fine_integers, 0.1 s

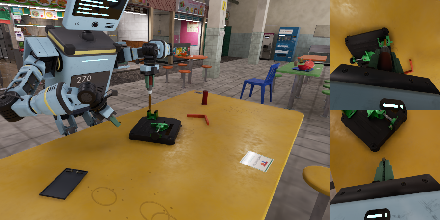R 522 -147 134, 10 57 -81, 98 -18 0, 4. L 417 191 240, -1 0 -100, -1 100 0, 30. Base. Camera 1229 -688 529, -58 74 -35, 78 63 3
52169,-14704,13361,-20498,-17066,-6568,384,41678,19063,23987,101,-31344,-19,2977,0,0,0

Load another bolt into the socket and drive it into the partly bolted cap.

52205,-14328,13596,-20357,-17106,-6592,2,41687,19065,23985,97,-31386,-67,75,0,10,0
